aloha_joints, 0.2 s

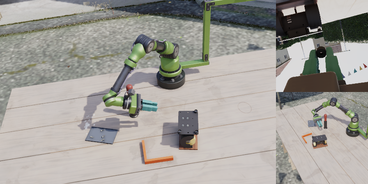R joints 35 48 -16 86 0 142 -21, 366 -146 149, 9 94 -32, -99 12 6, 16. Camera 1516 -245 1210, -77 2 -64, 11 99 -11
[0.604, 0.838, -0.279, 1.495, 0.008, 2.472, -0.372, 0.17]

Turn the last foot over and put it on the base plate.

[0.495, 0.813, -0.272, 1.634, 0.156, 2.427, -0.389, 0.00]
